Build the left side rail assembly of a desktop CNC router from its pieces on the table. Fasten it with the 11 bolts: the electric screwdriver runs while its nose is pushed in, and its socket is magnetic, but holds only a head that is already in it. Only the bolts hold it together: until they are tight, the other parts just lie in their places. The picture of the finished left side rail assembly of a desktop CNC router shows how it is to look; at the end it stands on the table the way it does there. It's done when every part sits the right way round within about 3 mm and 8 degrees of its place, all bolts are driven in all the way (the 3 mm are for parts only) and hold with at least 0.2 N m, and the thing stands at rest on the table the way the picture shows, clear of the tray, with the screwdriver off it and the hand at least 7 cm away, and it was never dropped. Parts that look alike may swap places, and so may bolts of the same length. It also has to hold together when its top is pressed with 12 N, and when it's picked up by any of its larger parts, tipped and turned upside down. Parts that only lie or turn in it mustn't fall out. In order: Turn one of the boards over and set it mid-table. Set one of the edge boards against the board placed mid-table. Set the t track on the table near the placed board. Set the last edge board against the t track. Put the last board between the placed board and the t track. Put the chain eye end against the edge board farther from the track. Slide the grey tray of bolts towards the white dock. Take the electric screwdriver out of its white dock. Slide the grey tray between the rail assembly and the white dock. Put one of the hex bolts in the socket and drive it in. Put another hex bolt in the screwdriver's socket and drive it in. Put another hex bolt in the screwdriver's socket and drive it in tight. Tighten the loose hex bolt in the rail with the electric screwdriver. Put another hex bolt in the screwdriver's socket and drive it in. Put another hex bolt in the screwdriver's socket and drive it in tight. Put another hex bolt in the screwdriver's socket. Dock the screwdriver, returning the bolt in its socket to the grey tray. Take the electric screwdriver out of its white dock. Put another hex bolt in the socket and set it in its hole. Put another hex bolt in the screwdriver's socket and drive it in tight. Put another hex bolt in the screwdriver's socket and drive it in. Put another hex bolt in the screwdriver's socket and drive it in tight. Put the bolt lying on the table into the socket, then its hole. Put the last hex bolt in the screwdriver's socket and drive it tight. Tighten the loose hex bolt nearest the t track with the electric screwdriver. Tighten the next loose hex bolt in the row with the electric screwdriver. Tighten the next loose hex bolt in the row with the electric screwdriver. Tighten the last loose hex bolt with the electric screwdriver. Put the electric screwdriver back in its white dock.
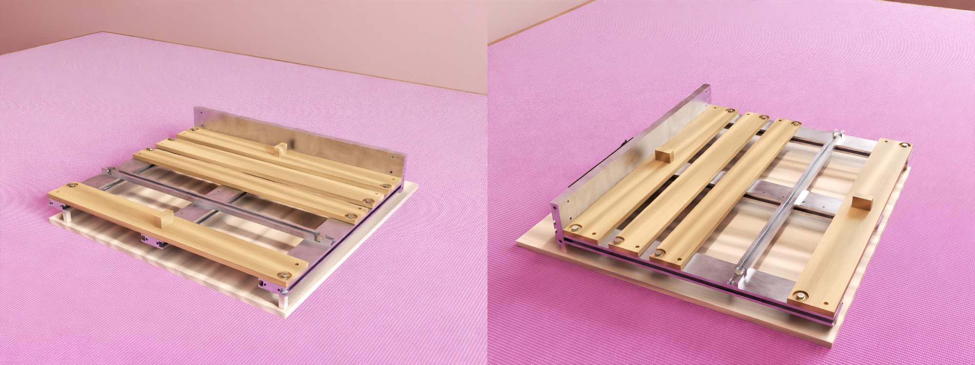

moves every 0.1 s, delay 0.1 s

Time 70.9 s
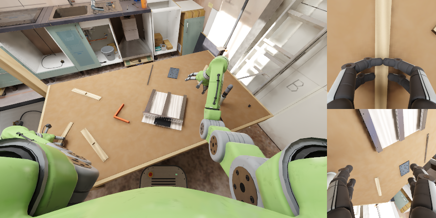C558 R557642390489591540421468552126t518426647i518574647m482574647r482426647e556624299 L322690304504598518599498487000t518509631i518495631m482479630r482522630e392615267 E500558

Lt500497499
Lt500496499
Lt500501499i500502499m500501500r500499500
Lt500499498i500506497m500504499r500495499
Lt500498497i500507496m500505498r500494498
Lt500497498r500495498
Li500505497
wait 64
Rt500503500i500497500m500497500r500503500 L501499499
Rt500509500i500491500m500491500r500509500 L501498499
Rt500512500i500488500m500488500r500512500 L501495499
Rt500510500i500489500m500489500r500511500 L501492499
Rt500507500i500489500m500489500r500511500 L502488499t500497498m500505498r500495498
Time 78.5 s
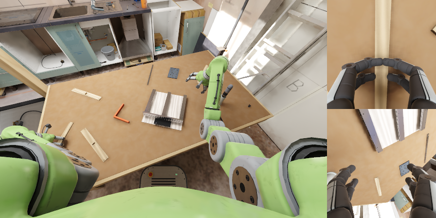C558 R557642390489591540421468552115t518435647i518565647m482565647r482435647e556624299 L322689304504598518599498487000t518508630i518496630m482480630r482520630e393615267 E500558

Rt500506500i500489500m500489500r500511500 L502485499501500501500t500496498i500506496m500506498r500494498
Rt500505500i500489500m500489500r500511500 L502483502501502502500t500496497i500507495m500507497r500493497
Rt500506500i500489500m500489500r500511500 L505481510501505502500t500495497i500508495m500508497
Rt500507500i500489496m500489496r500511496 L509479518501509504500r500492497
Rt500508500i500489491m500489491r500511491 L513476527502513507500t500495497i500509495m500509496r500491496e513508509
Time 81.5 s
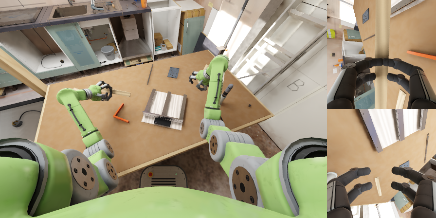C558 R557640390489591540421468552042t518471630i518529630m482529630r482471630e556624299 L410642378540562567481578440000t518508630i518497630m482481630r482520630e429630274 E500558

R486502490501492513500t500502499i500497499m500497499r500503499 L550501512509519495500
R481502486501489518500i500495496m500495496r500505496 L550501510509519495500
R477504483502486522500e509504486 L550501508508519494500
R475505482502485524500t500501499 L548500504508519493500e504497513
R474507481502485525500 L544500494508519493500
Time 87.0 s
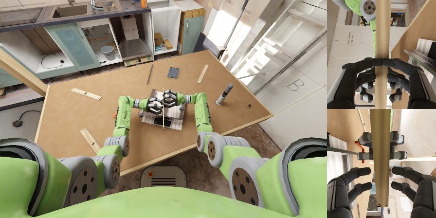C558 R497649363400504502496400500039t518472630i518528630m482528631r482472631e552632287 L498647348598501480499600501000t518508630i518497630m482481630r482520630e445633282 E500558

Rt500502500i500495500m500495500r500505500
Rt500502500i500495500m500495500r500505500
Rt500502500i500495500m500495500r500505500
R500499498t500503500i500501500m500501500r500499500
Rt500504500r500500499
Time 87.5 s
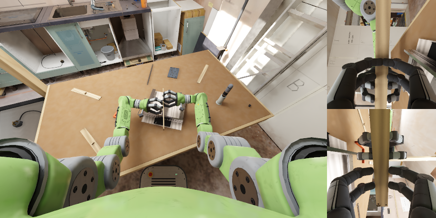C558 R497649363400504502496400500028t518478631i518521631m482521631r482478631e552632287 L498647348598501480499600501000t518508630i518497630m482481630r482520630e445633282 E500558

Rt500500499i500497499m500497499r500503499
R500499499t500502498i500491496m500491496r500508497
Rt500504497i500486494m500486494r500512495
Rt500506497i500487494m500487494r500513494
Rm500488495
Ri500489495
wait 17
Rm500489496
hold
hold
hold
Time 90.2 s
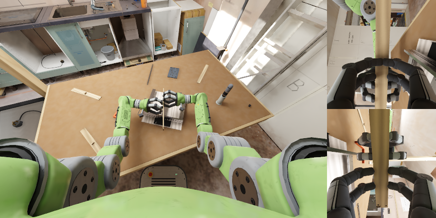C558 R497649363400504502496400500025t518479630i518520630m482520630r482479630e552633286 L498647348598501480499600501000t518508630i518497630m482481630r482520630e445633282 E500558

Rr500513494
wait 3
Ri500489496
hold
hold
Ri500489495 Lt500498498i500505496m500506497r500493496
Lt500508500i500491500m500498499r500500499
Lt500519502i500477501m500490501r500508500
Lt500521501i500474501m500488501r500510500
Li500480501r500510501
Lr500505500
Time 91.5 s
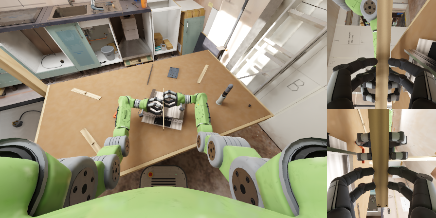C558 R497649363400504502496400500025t518479630i518520630m482520630r482480630e552633286 L498647348598501480499600501029t518524631i518479630m482474630r482526630e445633282 E500558

hold
hold
hold
hold
L497499499
L492499500
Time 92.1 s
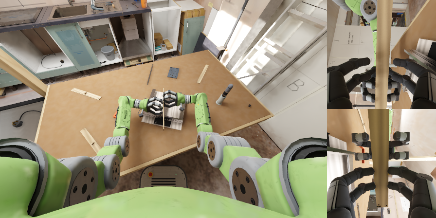C558 R497649363400504502496400500025t518479630i518520630m482520630r482480630e552632286 L498647348598501480499600501045t518531631i518469631m482470630r482531630e445633282 E500558

L486499501
L481499502
L481500502
L485500502
L492499502
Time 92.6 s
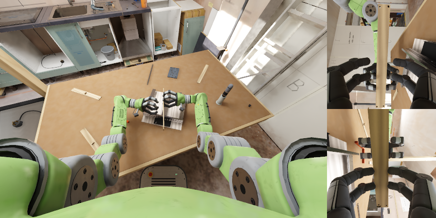C558 R497649363400504502496400500025t518479630i518520630m482520630r482480630e552632286 L489648349598501480499600501045t518531631i518469631m482470630r482531630e443632284 E500558

L497499500
hold
hold
hold
hold
hold
hold
hold
hold
hold
Rt500505498
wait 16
Rr500513493
hold
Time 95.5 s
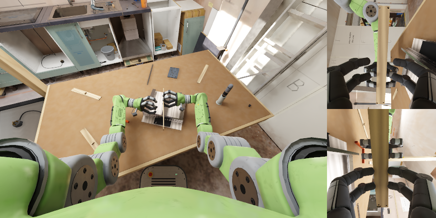C558 R497649363400504502496400500025t518479630i518520630m482520630r482480630e552632286 L488647350598501480499600501045t518531631i518469631m482470630r482531630e442631285 E500558

Rm500488495
Rr500513494
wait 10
L498499500500499501500
L494499501501498504500
L487500502502496510500
L480501504503493516500
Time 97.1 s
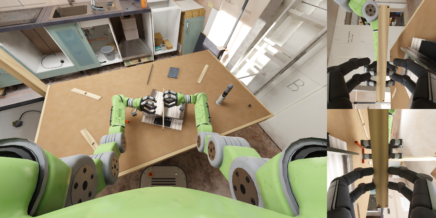C558 R497649363400504502496400500025t518479630i518520630m482520630r482480629e552632286 L487647350598504481496600502045t518531631i518469631m482470630r482531630e441631284 E500558

L475501506504490520500
L473501507504489523500
R498500498500501499500 L473501508504489524500
R493501496500503497500 L473501508505489524500
R485503492499507493500 L473501507505489525500
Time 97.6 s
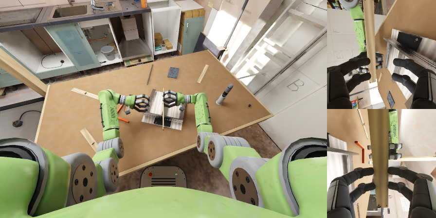C558 R496649363400505502495400500025t518479630i518520630m482520630r482480629e552633286 L473649354591541500459591504045t518530631i518469631m482469630r482531630e439632278 E500558

R477505488498512488500 L473500506505489525500
R469507484497516484500 L473501506505489525500
R464508481496518482500 L473503507504489524500
R463509480496519481500 L473503508504489524500
R465511481494520481500 L473503508505489525500
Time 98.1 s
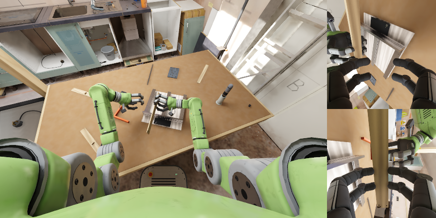C558 R483653357407529523472404509025t518479630i518520630m482520630r482480629e547641266 L458651359562576522423563499045t518530631i518469631m482469630r482531630e441633274 E500558

R471513478493521482500 L475502508505489524500
R479516471491521482500 L478502507504489522500
R486518466489521483500 L483502505503491519500
R491520463488522483500 L488502503503494513500
R495523462486522483500 L494501501502497508500
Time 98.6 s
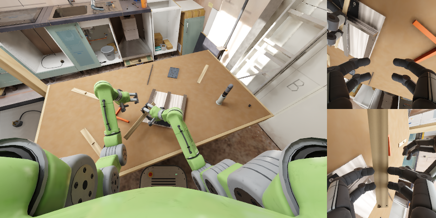C558 R470663344436562546450422538025t518479630i518520630m482520630r482480629e546644249 L444652364521591537405528485045t518530631i518469631m482469630r482531630e444634272 E500558

R497525462484523484500 L498500500
R502525463482523486500r500512495
R510523465480523487500
R522520469478524488500
R533517474477524490500
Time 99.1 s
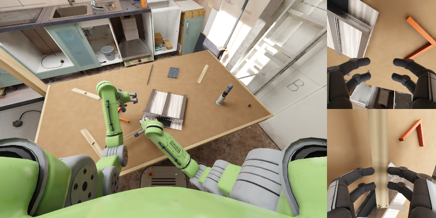C558 R472676324476588541457453577024t518479630i518519630m482520630r482480629e543644249 L443653364514591539404522483045t518530631i518469631m482469630r482531630e445635272 E500558

R540515479476524492500
R544515482476523494500
R540515486479519495500i500491496m500488494
R531515490484514496500i500490495
R519515494490509498500
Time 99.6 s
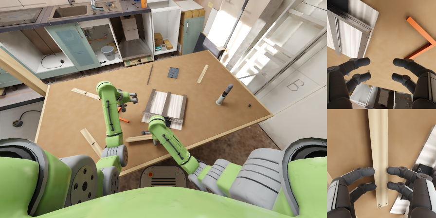C558 R492685311499600507491493599023t518480629i518519631m482519631r482481629e542644251 L443653364514591539404522483045t518530631i518469631m482469630r482531630e445635272 E500558

R508515497495504499500t500504499
R502512498
R500507498
R500503498
R501503498
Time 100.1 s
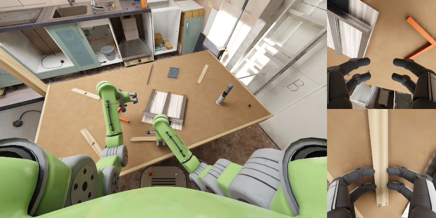C557 R497691310501600498500502600023t518480629i518519630m482519631r482481629e543644251 L443653364514591539404522483045t518530631i518469631m482469630r482531630e445635272 E500558

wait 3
Rr500510496
hold
Rt500502500i500494498m500493497r500506498
Rt500501500i500499500m500499500r500501500
Rt500499500i500501500m500501500r500499500
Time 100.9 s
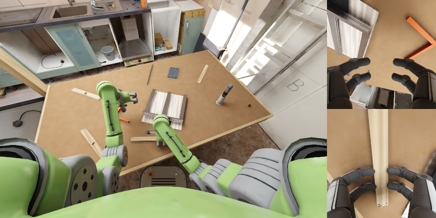C557 R497691310501600498500502600023t518480629i518519630m482519631r482481629e543644251 L443653364514591539404522483045t518530631i518469631m482469630r482531630e445635272 E500558

Rt500498500i500502500m500502500r500499500
Ri500502500m500502500r500499499
Rt500497500i500503501m500503501r500498500
Rt500493500i500509501m500508500r500493500
Rt500493501m500509501r500491501
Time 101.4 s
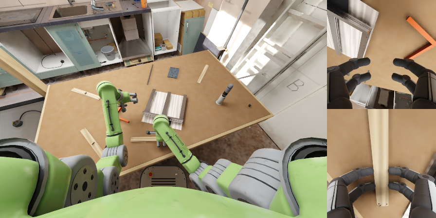C558 R497692309501600498500502600028t518477630i518522630m482522630r482478629e543644250 L443653364514591539404522483045t518530631i518469631m482469630r482531630e445635272 E500558

Rt500496501m500510501r500494501
Ri500504501m500507501
Rt500496502i500502500m500504500
Rt500503499i500495499m500495499r500505499
Rt500505499i500492498m500490498r500508498
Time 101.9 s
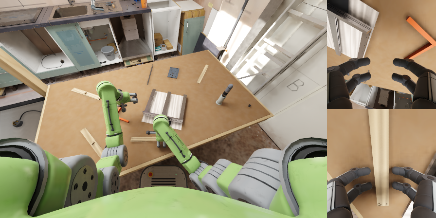C557 R497692309501600498500502600042t518471631i518529630m482531630r482471630e543644251 L443653364514591539404522483045t518530631i518469631m482469630r482531630e445635272 E500558

Ri500493498m500491498r500506498
R500498499t500498501i500503501m500502501r500496501
R501495499i500506502r500494502
R501490499
R501486499t500499500
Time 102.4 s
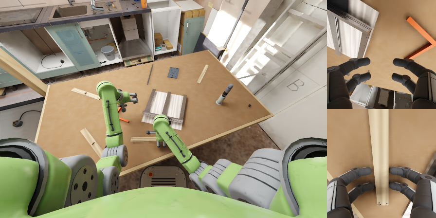C558 R497691309501600498500502600038t518472631i518526630m482526630r482473630e543644251 L443653364514591539404522483045t518530631i518469631m482469630r482531630e445635272 E500558

R500485499
R500487499
R500491499
hold
hold
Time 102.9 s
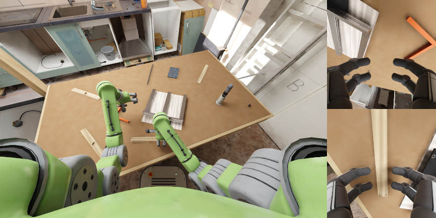C558 R497684309501600498499502600042t518471631i518528631m482528630r482472630e542644252 L443653364514591539404522483045t518530631i518469631m482469630r482531630e445635272 E500558

hold
hold
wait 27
R500497499
R500494499
R500489500
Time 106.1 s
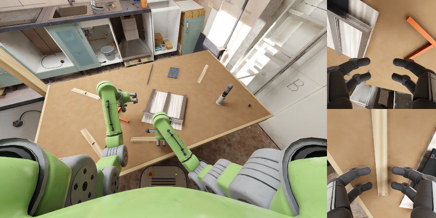C558 R497684309501600498499502600042t518471631i518528631m482528630r482472630e542644252 L443653364514591539404522483045t518530631i518469631m482469630r482531630e445635272 E500558

R500484503
R499483512501501500500
R497484524503501501500
R496487535504500502500 L504502499499502501500
R495491542505500502500 L509505498499506502500t500498500
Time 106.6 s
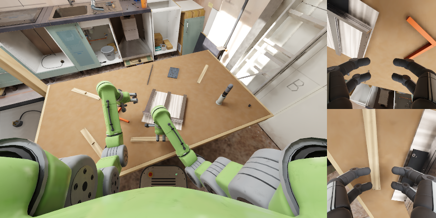C557 R496676317500600500500500600042t518471631i518529631m482528630r482472630e539643257 L443653364514591538404522483045t518530631i518469631m482469630r482531630e445635272 E500558

R496492546505500502500 L518509498498512505500i500502500m500502500r500498500
R498491548506500502500 L529513498496519508500
R505490545507500502500 L536516496494525510500
R516489541507500502500 L539518492494529511500
R527488537507500502500 L541519486494531512500
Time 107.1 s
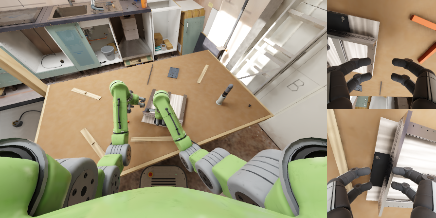C558 R496672341497600509500491600042t518471631i518529631m482528630r482472630e533638271 L457660363512595527401508515042t518529631i518471631m482471630r482529630e449635273 E500558

R535487534507500502500 L543519479494532512500
R539486532506500502500 L540517470493533511500
R540484532506500502500 L535514464493532510500
R539484530507500502500 L527510460494531510500
R540485526507500502500 L520508456494531510500
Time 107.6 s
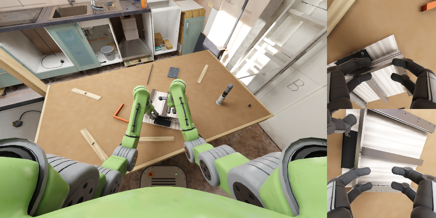C558 R515664361493598520501480598042t518471631i518529631m482528630r482472630e537636279 L478670347502599511427494568041t518529631i518471631m482471630r482529630e455636270 E500558

R541486517506500502500 L515507453494530509500
R542487508506500501500 L511506453494528509500
R545491498506500501500 L507506454493527508500
R548495490506500502500 L504506455493526508500e493494474
R548497485505501502500e517508481 L501506460494522507500
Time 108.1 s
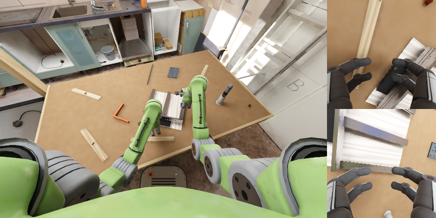C558 R538659367489595530501470595042t518471631i518529631m482528630r482472630e546636280 L484674321489599504475494597041t518529631i518471631m482471630r482529630e455638257 E500558

R545495485505501501500 L499507466495517505500e490493479
R536496488504500500500e511507490 L498508477497511503500
R524495494503500500500 L498506489498506502500e496496493
R512499496e504504500 L498506496
hold
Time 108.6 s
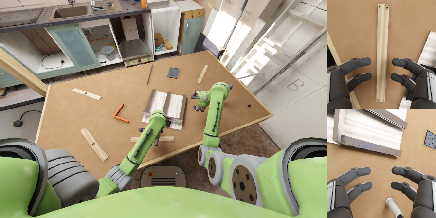C557 R557657362487592537502463593042t518471631i518529631m482528630r482472630e553640272 L484679309481598501499499600041t518529631i518471631m482471630r482529630e451637248 E500558

R500500499
hold
hold
hold
hold
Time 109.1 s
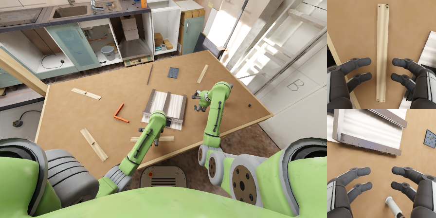C557 R558656361488592537503463593042t518471631i518529631m482528630r482472630e553639272 L484678308481598501499499600041t518529631i518471631m482471630r482529630e451636247 E500558

hold
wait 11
L499501499e499497499
L499504500
L497509500
L496514501
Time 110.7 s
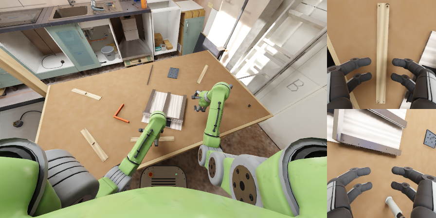C557 R558657361488592537503463593042t518471631i518529631m482528630r482472630e553639272 L483680309481598501499499600041t518529631i518471631m482471630r482529630e451636247 E500558

L496515500
L497514500
L498513499
L498511499
L498508499
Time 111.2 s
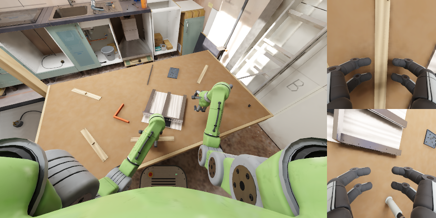C558 R558657361488592537503463593042t518471631i518529631m482528630r482472630e553639272 L482688309481598500498499600041t518529631i518471631m482471630r482529630e450639246 E500558

L499505499
hold
Lr500500501
hold
hold
Lm500500501
hold
hold
Lm500499501
Lr500501501
Lr500501502
Lm500499502
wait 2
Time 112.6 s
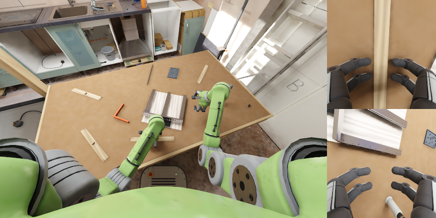C557 R558657361488592537503463593042t518471631i518529631m482528630r482472630e553639272 L482690309482598501498499600041t518528631i518471631m482471631r482528631e450639246 E500558

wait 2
Lm500499501
L499501498
L499500498t500497500i500503500m500503500r500497500
Lt500495500i500505500m500505500r500495500
L500500499i500505500m500505500r500494500
Lt500497500i500505500m500505500r500495500
Lt500498500i500505500m500505500r500495500
Lt500498500i500505500m500505500r500495500
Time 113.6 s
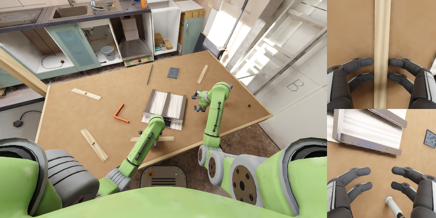C558 R558657361488592537503463593042t518471631i518529631m482528630r482472630e553639272 L482689309482598501498499600031t518524631i518476630m482476631r482523631e450639245 E500558

Lt500497500i500505500m500505500r500495500
Lt500497500i500505500m500500499r500500499
Lt500496500i500505500m500500499r500500499
Lt500496500i500505500
Lt500496500i500505500
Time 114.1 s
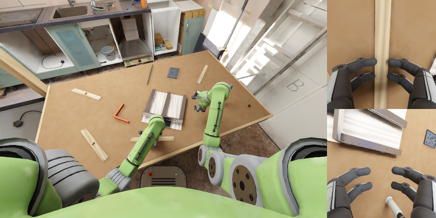C557 R558657361488592537503463593042t518471631i518529631m482528630r482472630e553639272 L482689309482598501499499600020t518520631i518484630m482479631r482521631e450639246 E500558

Lt500496500i500505500
Lt500497500i500505500
Lt500497500i500505500
Lt500497500i500505500
Lt500497500i500505500
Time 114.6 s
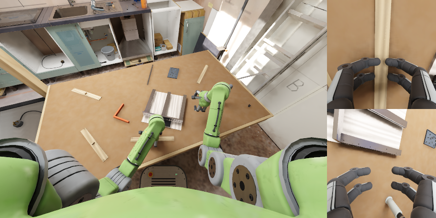C558 R558657361488592537503463593042t518471631i518529631m482528630r482472630e553639272 L482689309481598501499499600007t518514631i518491631m482478631r482521630e450639246 E500558

Lt500497500
Lt500497500
Lt500497500
Lt500497500
Lt500497500
Lt500496499
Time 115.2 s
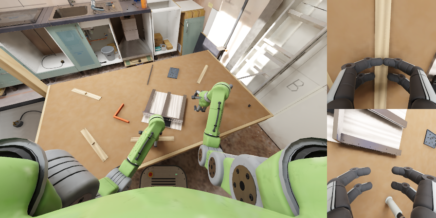C558 R558657361488592537503463593042t518471631i518529631m482528630r482472630e553639272 L482689309481598501499499600000t518509631i518495631m482478631r482521630e450639246 E500558

Lt500496499
Lt500501499i500502499
Lt500499498i500505497m500504499r500496499
Lt500498497i500507496m500506498r500494498
hold
hold
Lr500496498
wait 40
L499499499
L499498499
L499495499r500495498
L500491499t500497498i500506497m500506498r500494498
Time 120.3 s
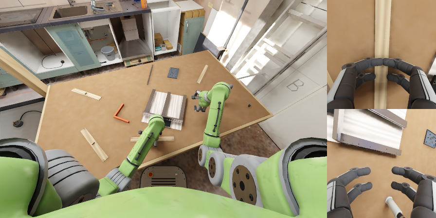C558 R558657361488592537503463593042t518471631i518529631m482528630r482472630e553639272 L481689309482598501499499600000t518508630i518496630m482480630r482520630e450639245 E500558

L500488500t500496498i500507496m500507497
L500486500t500495497r500493497
L501482503500501500500i500508495m500508496r500492496
L503477507500502500500i500509495m500509496r500491496e506486509
Re501502502 L505471515500503500500t500494496i500509494m500510495r500490495e509479515
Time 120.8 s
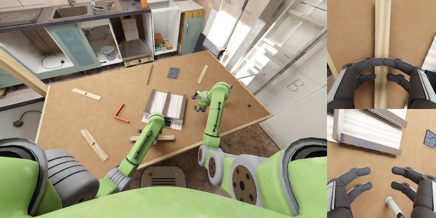C557 R558657361488592537503463593042t518471631i518529631m482528630r482472630e553639272 L482682309482598501499499600000t518508630i518497630m482480630r482520630e450637247 E500558

L507466522500504500500e513473521
Re501505503 L509468527500505501500e515474526
L513472532500505500500e517473529
Re501504502 L514483535500505500500e518479532
L516488542501506500500
